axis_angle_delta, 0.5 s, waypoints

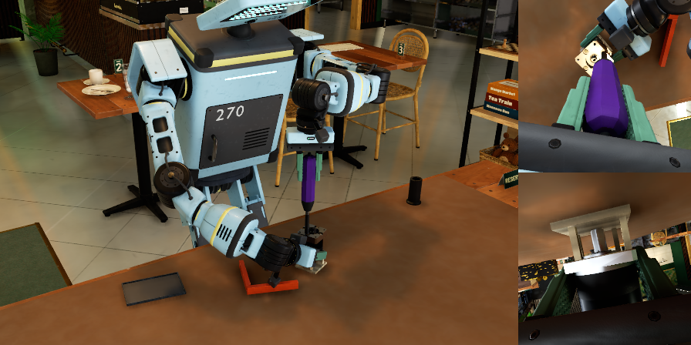R 481 -17 45, -37 82 -44, -91 -41 0, 60. L 491 -41 278, 2 -1 -100, -50 -87 0, 32. Camera 1559 -826 870, -78 47 -40, 52 86 -1

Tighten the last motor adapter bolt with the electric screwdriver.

right position: 0.0 0.0 -0.1; rotation: -0.70 0.71 -0.08 0.1; gripper: 5.4
left position: 0.2 0.1 0.5; rotation: 1.00 -0.07 0.00 0.5; gripper: 2.6
